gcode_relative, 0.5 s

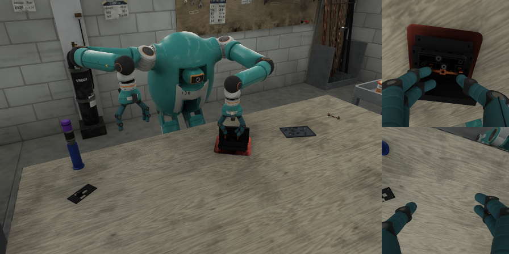R 440 -403 184, 0 0 -100, -31 95 0, 99, tips 0 -59 145, 12 58 147, -12 58 147. L 522 16 74, -6 6 -100, -52 -85 -2, 38, tips 0 27 145, 12 -32 147, -12 -23 145. Base. Camera 1410 -564 664, -81 35 -47, 41 91 -3

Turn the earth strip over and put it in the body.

T1 G91 G1 X0.0 Y0.0 Z0.0 A0.0 B0.0 C0.0 S99.7
T2 G91 G1 X0.0 Y0.0 Z-3.8 A0.0 B0.0 C0.6 S23.2
